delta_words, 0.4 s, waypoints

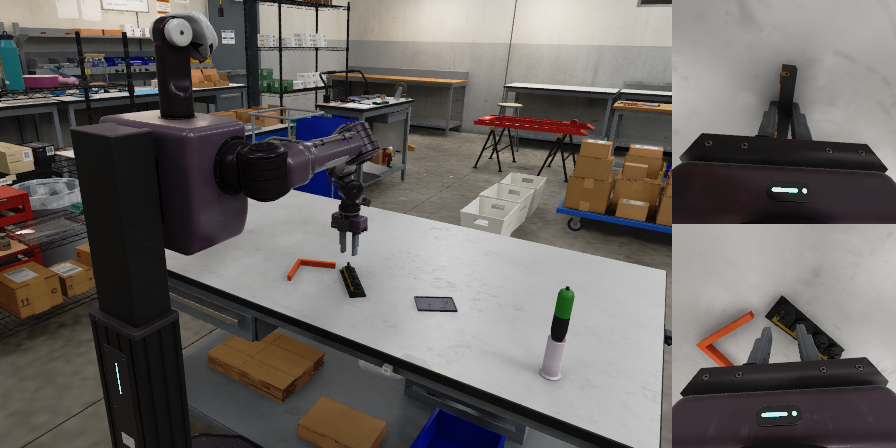R 55 635 1455, 1 100 -1, 81 -2 -58, 33. L -476 703 1758, 0 100 0, 97 0 23, 17. Base. Camera 719, 1 35 94, 100 -2 0

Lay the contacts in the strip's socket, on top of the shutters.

R right 0 L left 2 up 60 tipaway 0 close 9 B500500500
